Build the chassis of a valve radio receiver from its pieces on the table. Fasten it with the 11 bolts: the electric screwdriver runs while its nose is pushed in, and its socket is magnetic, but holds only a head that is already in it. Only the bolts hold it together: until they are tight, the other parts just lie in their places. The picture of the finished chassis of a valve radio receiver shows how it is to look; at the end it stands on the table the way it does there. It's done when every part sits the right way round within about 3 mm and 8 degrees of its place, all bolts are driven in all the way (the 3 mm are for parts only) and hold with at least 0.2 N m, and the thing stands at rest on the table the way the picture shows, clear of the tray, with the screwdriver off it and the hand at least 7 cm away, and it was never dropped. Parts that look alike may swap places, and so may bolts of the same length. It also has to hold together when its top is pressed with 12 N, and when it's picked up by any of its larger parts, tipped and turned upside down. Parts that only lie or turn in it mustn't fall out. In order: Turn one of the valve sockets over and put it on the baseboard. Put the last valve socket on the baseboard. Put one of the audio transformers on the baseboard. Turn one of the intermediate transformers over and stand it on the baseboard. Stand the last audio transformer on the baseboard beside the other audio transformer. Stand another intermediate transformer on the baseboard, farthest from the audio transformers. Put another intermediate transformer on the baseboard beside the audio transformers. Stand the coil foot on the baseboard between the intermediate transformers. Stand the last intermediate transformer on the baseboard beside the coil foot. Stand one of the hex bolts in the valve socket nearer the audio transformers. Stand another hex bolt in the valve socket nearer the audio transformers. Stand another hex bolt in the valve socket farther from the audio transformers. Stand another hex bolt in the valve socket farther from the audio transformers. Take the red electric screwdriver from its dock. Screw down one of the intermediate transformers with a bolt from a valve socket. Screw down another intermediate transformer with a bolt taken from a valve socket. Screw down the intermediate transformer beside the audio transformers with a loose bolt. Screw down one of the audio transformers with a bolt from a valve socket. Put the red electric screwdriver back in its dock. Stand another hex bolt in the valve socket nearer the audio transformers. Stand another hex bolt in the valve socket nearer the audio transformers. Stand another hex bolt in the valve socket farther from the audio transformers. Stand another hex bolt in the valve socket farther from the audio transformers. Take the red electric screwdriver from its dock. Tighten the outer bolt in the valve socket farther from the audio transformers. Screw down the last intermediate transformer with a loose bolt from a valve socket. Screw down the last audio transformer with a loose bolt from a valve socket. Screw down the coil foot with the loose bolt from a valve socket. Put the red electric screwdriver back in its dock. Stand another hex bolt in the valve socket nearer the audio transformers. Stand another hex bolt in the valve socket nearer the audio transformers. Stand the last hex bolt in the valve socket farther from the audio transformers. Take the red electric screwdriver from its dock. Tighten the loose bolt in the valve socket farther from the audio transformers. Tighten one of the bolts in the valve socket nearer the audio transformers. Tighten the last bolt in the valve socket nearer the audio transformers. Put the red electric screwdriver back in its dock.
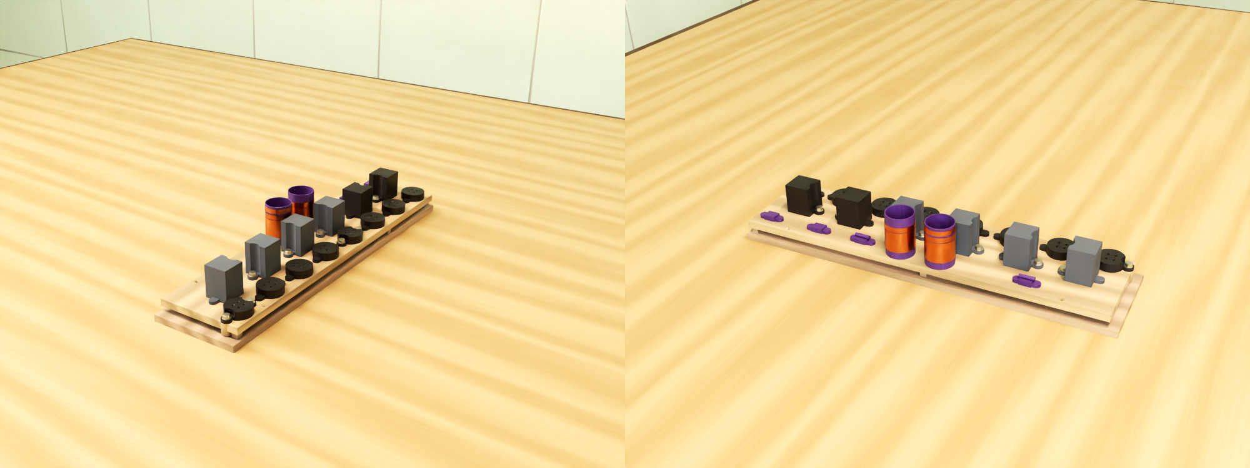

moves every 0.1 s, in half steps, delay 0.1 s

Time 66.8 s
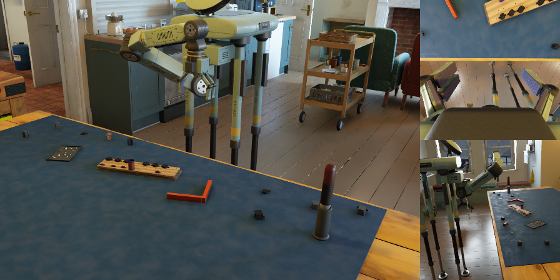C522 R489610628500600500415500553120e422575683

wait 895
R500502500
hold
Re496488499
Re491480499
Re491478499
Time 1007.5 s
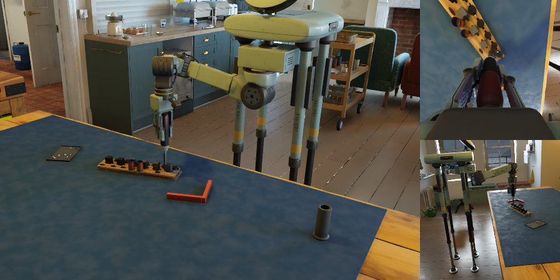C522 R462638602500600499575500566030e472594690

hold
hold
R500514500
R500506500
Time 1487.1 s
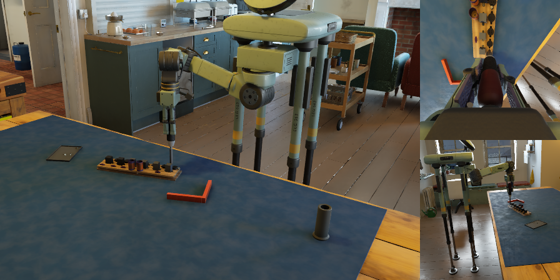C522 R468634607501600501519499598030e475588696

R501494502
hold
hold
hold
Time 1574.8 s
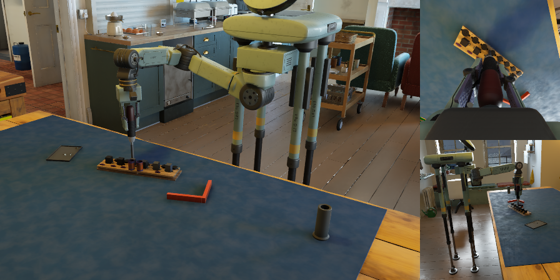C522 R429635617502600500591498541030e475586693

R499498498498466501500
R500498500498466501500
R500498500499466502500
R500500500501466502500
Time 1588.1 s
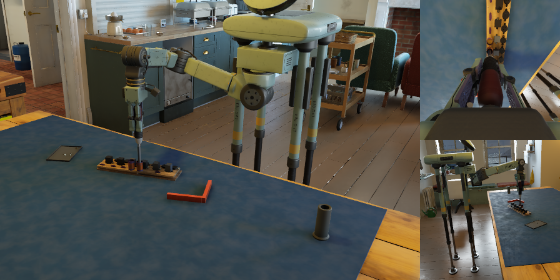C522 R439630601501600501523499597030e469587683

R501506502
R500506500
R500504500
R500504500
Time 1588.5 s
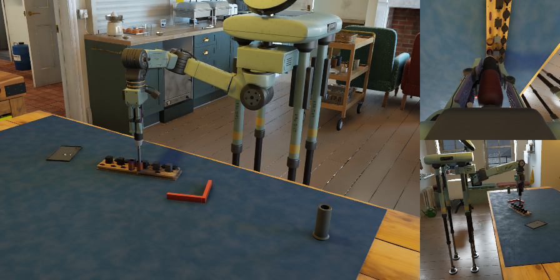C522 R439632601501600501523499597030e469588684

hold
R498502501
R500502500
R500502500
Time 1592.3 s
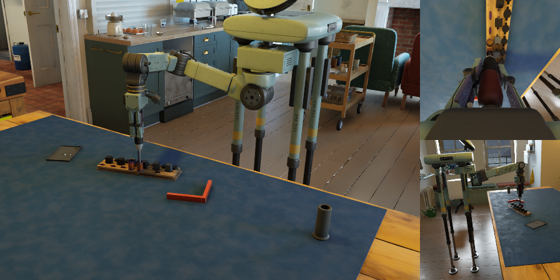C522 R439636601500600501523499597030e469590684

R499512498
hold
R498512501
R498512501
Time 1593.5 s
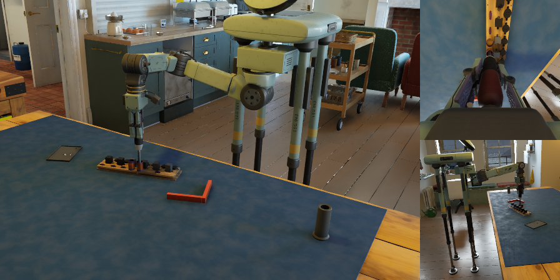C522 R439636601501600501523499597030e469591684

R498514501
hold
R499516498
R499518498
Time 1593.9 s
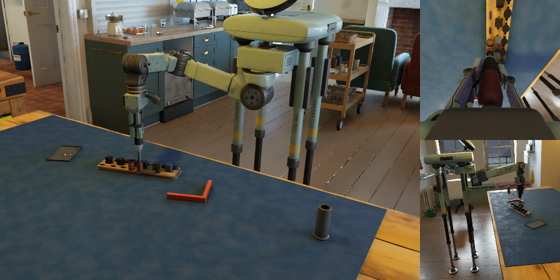C522 R439636601501600501522499597030e469591684

R499516498
hold
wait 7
R500512500
R500508500
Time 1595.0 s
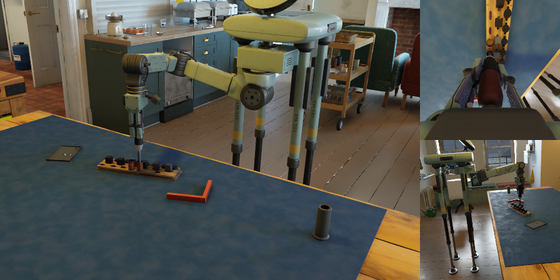C522 R439636601500600501523499597030e469591684

R499502498
R499496498
R498498494502500499500
R496502489508500498500
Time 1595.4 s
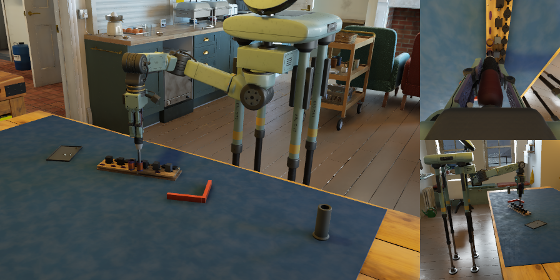C522 R438635601501600502523498597030e469590684

R495504483511500496500
R495504483511500496500
R495504485510500497500
R495502485510500499500
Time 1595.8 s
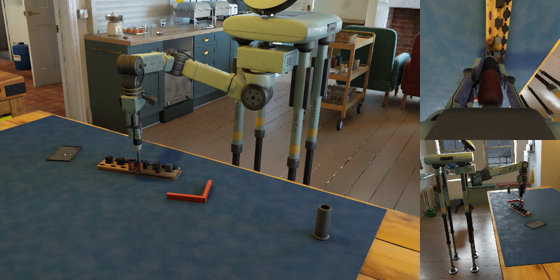C522 R437636598503599510523489597030e467588676

R503502489507500504500
R513500494503500510500
R515500500499498511500
R506500500
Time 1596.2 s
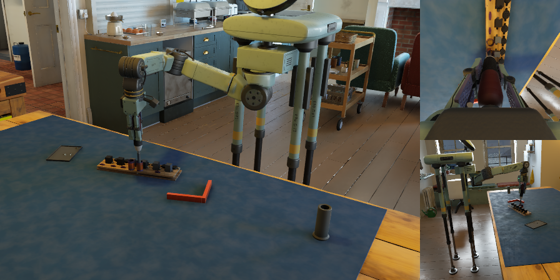C522 R439636596500599515523486596030e466586672

R496500499501500498500
R487498500501502489500
R482498503498502486500
R481498506496500487500e499500498
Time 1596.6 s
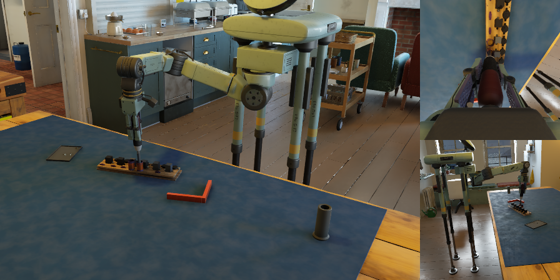C522 R437636596504599515523485596030e466587672

R487496506495500491500e504488501
Re506482500
R504496499503500503500
R513496494505500511500
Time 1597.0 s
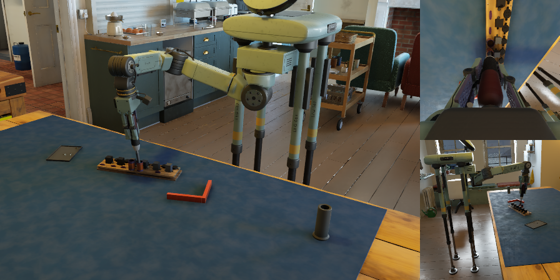C522 R435636597509599512523486596030e466586672

R519496492506498513500
R522496495504498513500
R516494499501500510500
R508494500
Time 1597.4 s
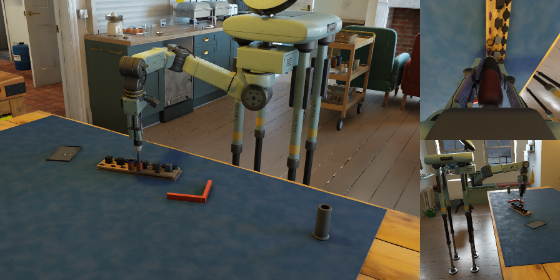C522 R439635596499599515523486596030e468582672

R496494499501500496500
R485496500501500489500
R480496504500502487500
R479496506496502487500
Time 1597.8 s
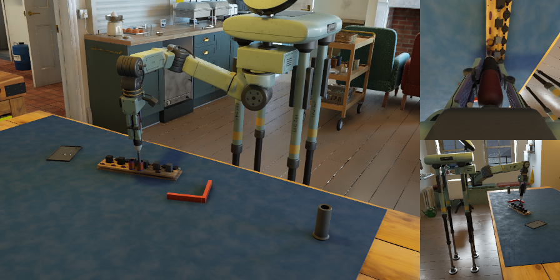C522 R437635596505599514523485596030e467584671

R485496507495500491500
hold
R504496499503500503500
R511496495507500508500
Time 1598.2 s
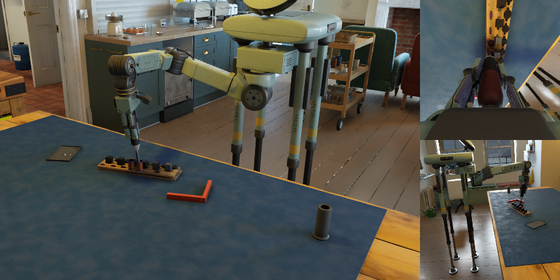C522 R435635597509599512523486596030e466585671

R511496495505498509500
R505496496
hold
R500498500
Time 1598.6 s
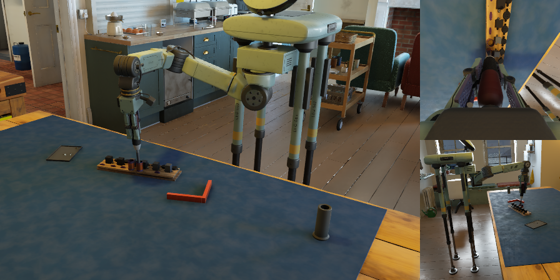C522 R437635596504599514522485596030e467583671

hold
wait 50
R500484500
R501466502
R502440499
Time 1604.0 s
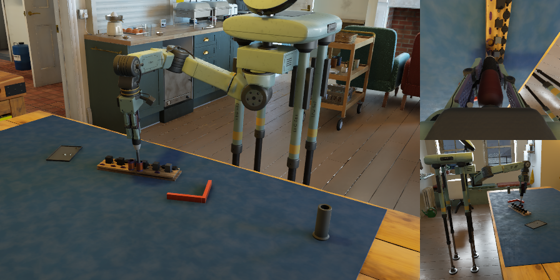C522 R437634596505599514523485596030e467583671

R508420498
R525416486
R548426473e517454480
R569452460501500502500
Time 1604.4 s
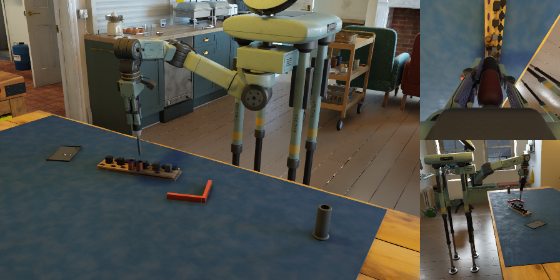C522 R439619595504599514523485596030e469576668

R583474450498500501500
R588490446
R592494445498500499500
R591492447496500501500
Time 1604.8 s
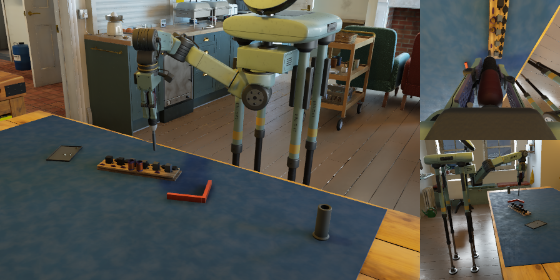C522 R456612585504599513523486596030e472570663

R587490450e497502461
R589490450498500499500
R593494449498502499500
R593492449e500498446
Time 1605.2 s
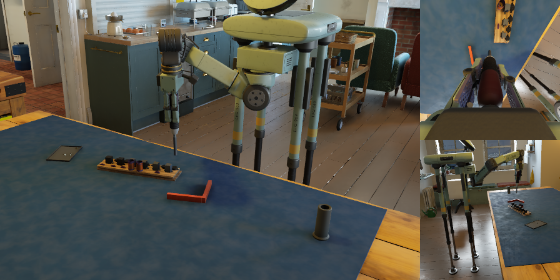C522 R475610573503599511523488597030e472569655

R587490448496500501500e493516435
R586492446
R589494448498500499500
R593492449498500499500e513504427
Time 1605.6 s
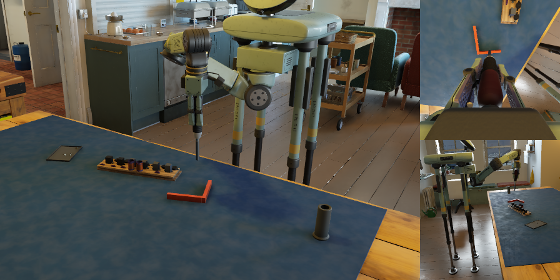C522 R495609562502600510523490597030e472569641

R589490450496500499500e515510424
R586492446
R588494446496500501500e531498424
R588494446496500501500e531512415
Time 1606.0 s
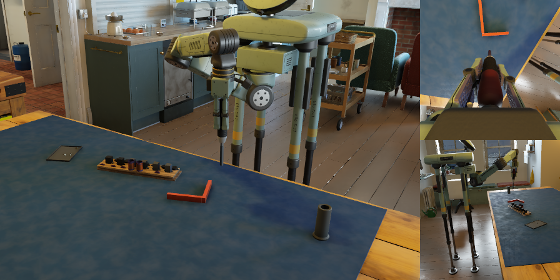C522 R515607550503600508523492597030e476569625

R592496445
R591496447498500499500
R589494450496500501500
R587490448
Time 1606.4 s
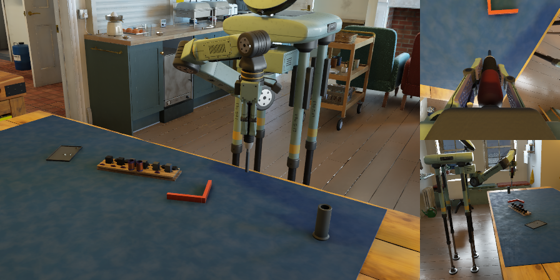C522 R535607538502600507523493597030e485569607

R584488447496500499500
R586490446496500499500e562504437
R586492446e566520430
R586496446496500501500
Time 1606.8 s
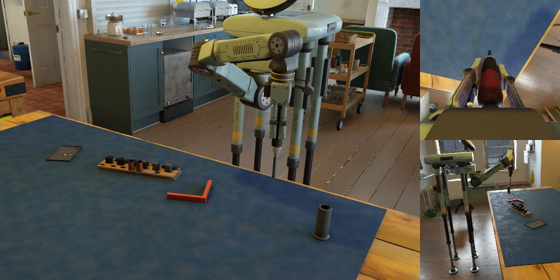C522 R554605527501600504523495597030e499568592

R587496448
R585494449496500499500
R586496445494500500500
R569514452
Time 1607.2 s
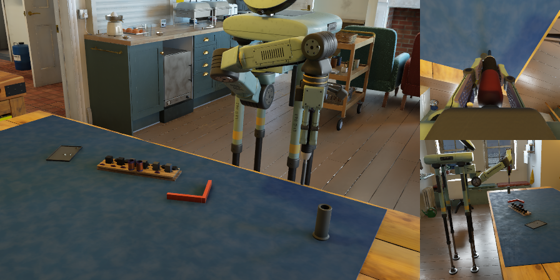C522 R573604515501600503523497597030e517571579

R556532464
R533548479
R514556490
R503562497
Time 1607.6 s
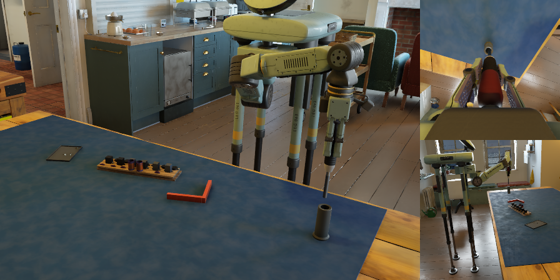C522 R586611507501600501524499597030e529574573

R500564500
R500568500
R501566498
R501554498
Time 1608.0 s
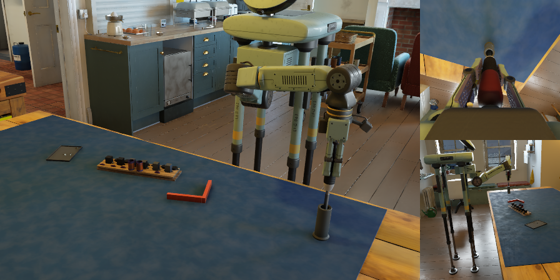C522 R587625507501600501523499597030e525580571

R502540499
R501520502
R501504502
hold
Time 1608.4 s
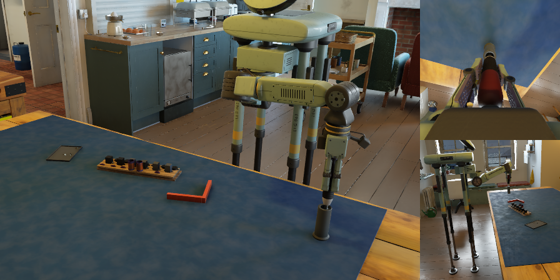C522 R587635506501600501523499597030e524585570

hold
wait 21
R498502501
R498506501
R498508499
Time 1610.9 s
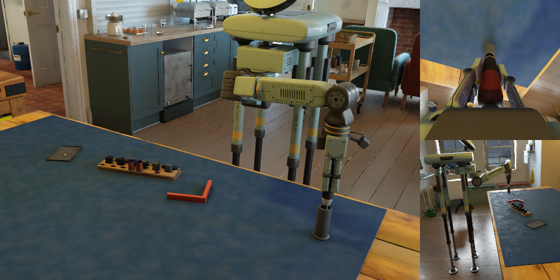C522 R587635507501600501523499597030e524585570

R498506499
R498506501
R499506502
R498506501
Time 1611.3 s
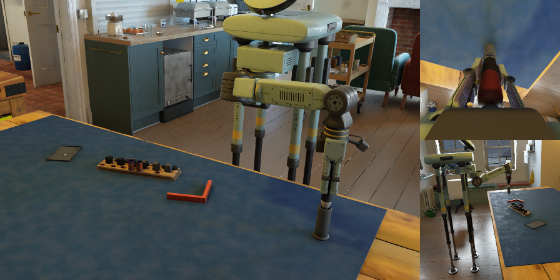C522 R586637506501600501523499597030e523586570

R498506501
R500506500
R500506500
R500506500
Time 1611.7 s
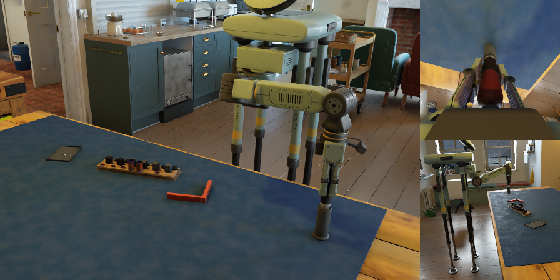C522 R586639506501600501523499597030e522587570

R500504500
R500498500
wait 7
R500498500498500501515
R500498500498500501514
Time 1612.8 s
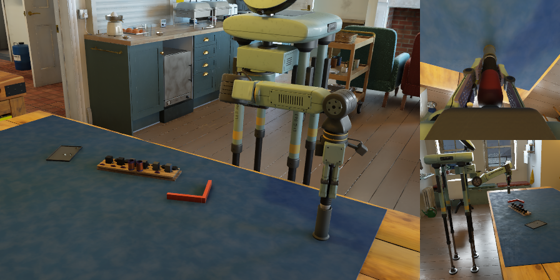C522 R586640507501600501523499597031e522587570

R500500500
hold
R500496500
R500482500
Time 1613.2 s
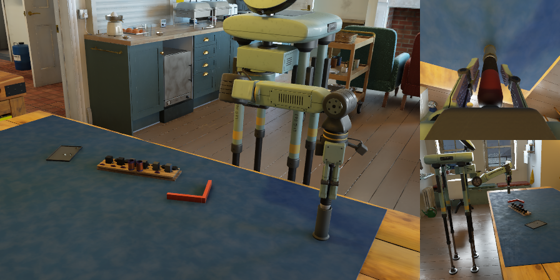C522 R586639506501600500523500597044e522587570

R501462502
R499436504
R498418507
R497412503
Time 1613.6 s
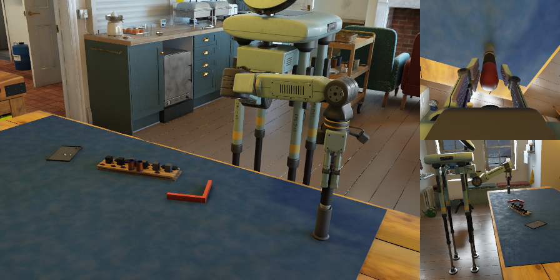C522 R586629507501600500523500597044e523583571

R498422501
R502440499
R502464499
R502486499
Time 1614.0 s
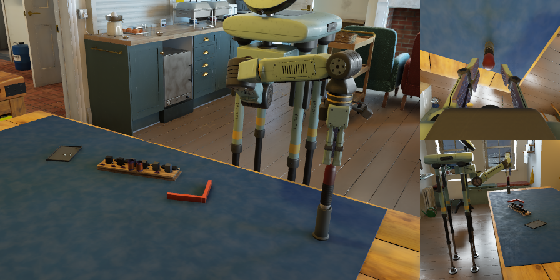C522 R586614507501600500523500597044e527576573

R500496500
R500500500
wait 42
B500498500
B499493500
B498488500
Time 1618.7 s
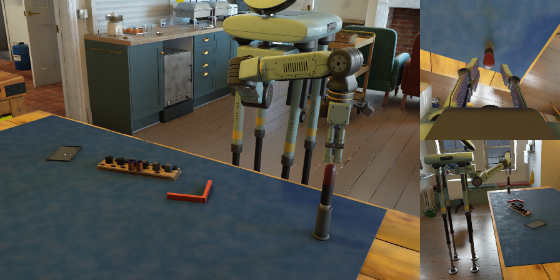C522 R586613507501600500523500597044e528575573

B498483500
B498477500
B497473500
B496469499
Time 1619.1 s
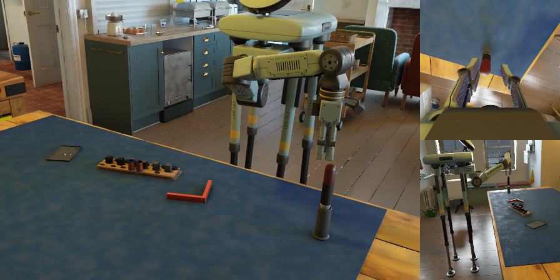C522 R580613512500600500523500597044e522575577

B496466499
B496463500
B495461500
B495460500
